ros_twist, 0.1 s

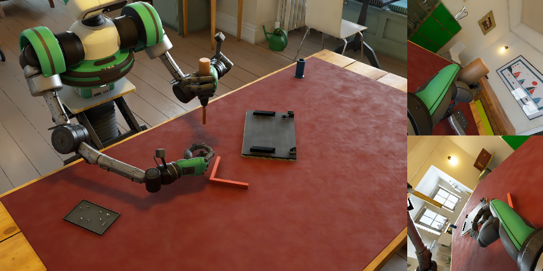R 550 100 872, -49 87 9, 87 50 -5, 0, tips 18 39 106, 19 51 108, 6 44 70, -10 41 62, -22 40 57. L 543 32 1130, -18 -98 4, -98 18 0, 0, tips 14 -45 121, 23 -45 124, 5 -46 123, -9 -34 67, -21 -35 66. Base. Camera 1409 -653 1720, -62 54 -58, 66 75 0

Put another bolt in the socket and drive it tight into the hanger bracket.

right_twist: {linear: {x: 0.000, y: 0.000, z: 0.000}, angular: {x: 0.00, y: 0.00, z: 0.00}}
right_gripper: {position: 0.000}
right_thumb: {thumb_x: 0.000, thumb_y: 0.000, thumb_z: 0.000}
right_index: {index_x: 0.000, index_y: 0.000, index_z: 0.000}
right_middle: {middle_x: 0.000, middle_y: 0.000, middle_z: 0.000}
right_ring: {ring_x: 0.000, ring_y: 0.000, ring_z: 0.000}
right_little: {little_x: 0.000, little_y: 0.000, little_z: 0.000}
left_twist: {linear: {x: -0.031, y: 0.007, z: -0.123}, angular: {x: 0.02, y: 0.00, z: -0.60}}
left_gripper: {position: 0.000}
left_thumb: {thumb_x: 0.000, thumb_y: 0.000, thumb_z: 0.000}
left_index: {index_x: 0.000, index_y: 0.000, index_z: 0.000}
left_middle: {middle_x: 0.000, middle_y: 0.000, middle_z: 0.000}
left_ring: {ring_x: 0.000, ring_y: 0.000, ring_z: 0.000}
left_little: {little_x: 0.000, little_y: 0.000, little_z: 0.000}
cmd_vel: {linear: {x: 0.000, y: 0.000}, angular: {z: 0.00}}
